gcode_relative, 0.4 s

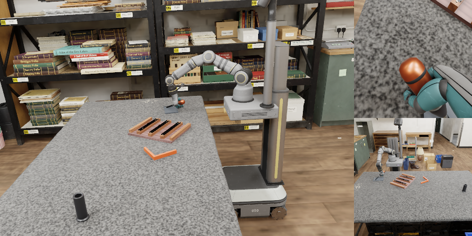R 475 -113 33, -53 -47 -71, 30 68 -67, 0, tips 13 34 102, 17 39 104, 4 34 101. Base. Camera 463 1945 743, 2 -93 -36, -100 0 -6

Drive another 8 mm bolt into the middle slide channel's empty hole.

G91 G1 X6.5 Y-6.3 Z1.6
